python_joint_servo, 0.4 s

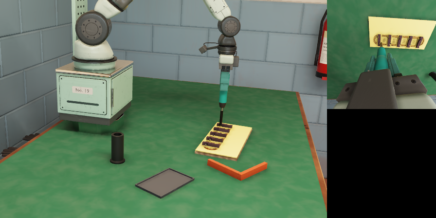R joints -15 39 1 105 -1 36 10, 462 98 179, 0 0 -100, 12 -99 0, 34. Camera 577 -1385 552, -21 93 -31, 97 24 4
arm.servo_j([-0.261, 0.674, 0.012, 1.837, -0.012, 0.626, 0.166])
arm.gripper.move(0.034)

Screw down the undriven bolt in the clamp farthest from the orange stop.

arm.gripper.move(0.000)
